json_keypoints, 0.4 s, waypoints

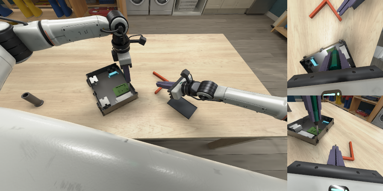R 536 26 84, 41 72 -56, 88 -48 2, 2. L 499 196 138, 0 -1 -100, -87 -49 0, 29. Base. Camera 137 17 568, 53 13 -84, 24 -97 0
{"right": {"points": [487.3, -60.6, 152.0, 526.9, 30.8, 84.3, 545.9, 20.3, 84.7]}, "left": {"points": [498.7, 196.8, 258.3, 477.4, 184.2, 138.3, 520.2, 208.1, 138.2]}, "base": [0.0, 0.0, 0.000]}

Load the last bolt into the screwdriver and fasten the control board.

{"right": {"points": [508.3, -22.3, 136.8, 556.2, 81.9, 99.8, 574.4, 71.5, 100.0]}, "left": {"points": [497.2, 199.6, 292.2, 489.0, 193.2, 172.2, 506.5, 203.0, 172.2]}, "base": [0.6, 0.0, 0.000]}
